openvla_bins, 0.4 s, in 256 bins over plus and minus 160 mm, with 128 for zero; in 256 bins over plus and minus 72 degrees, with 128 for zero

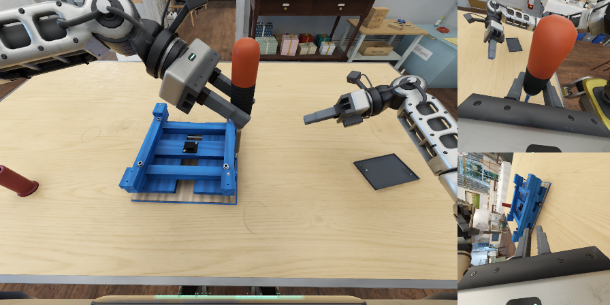R 220 -91 487, -91 23 35, 37 6 93, 13. L 26 -72 296, 83 48 28, -24 76 -60, 36. Base. Head 0 52. Camera 455, 0 -61 -79

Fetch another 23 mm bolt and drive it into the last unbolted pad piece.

164 141 126 84 158 139 39 116 159 124 127 140 139 61 128 128 128 128 128
